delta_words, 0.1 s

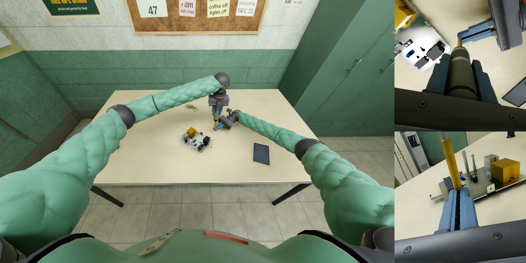R 126 669 630, -81 7 -58, -58 0 82, 3. L 118 528 628, 0 100 1, 100 0 2, 29. Base. Head -1 47. Camera 732, 0 74 67, 100 0 0

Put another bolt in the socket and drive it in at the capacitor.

R up 2 tipleft 1 open 2 L down 1 near 1 tipaway 0 close 29 B500500500
